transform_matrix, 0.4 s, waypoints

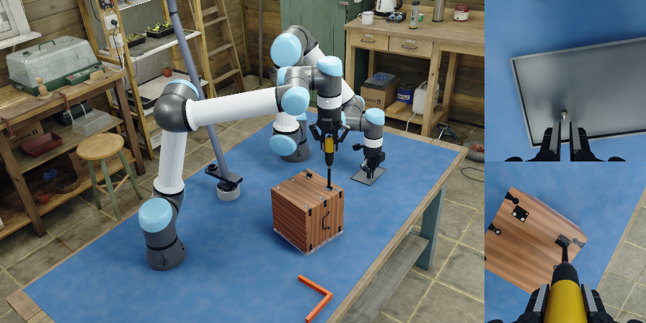R 488 29 392, 1 0 -100, 94 35 1, 29. L 457 419 39, 0 0 -100, 18 98 0, 8. Camera 1166 -1089 1183, -59 60 -54, 75 65 -10
right matrix: -0.354 0.935 0.006 0.488 0.935 0.354 0.000 0.029 -0.002 0.005 -1.000 0.392; gripper: 0.029
left matrix: -0.983 0.182 -0.005 0.457 0.182 0.983 0.002 0.419 0.005 0.001 -1.000 0.039; gripper: 0.008

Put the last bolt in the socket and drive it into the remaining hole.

right gripper: 0.020
left matrix: -0.983 0.182 -0.005 0.456 0.182 0.983 0.002 0.418 0.005 0.001 -1.000 0.034; gripper: 0.009
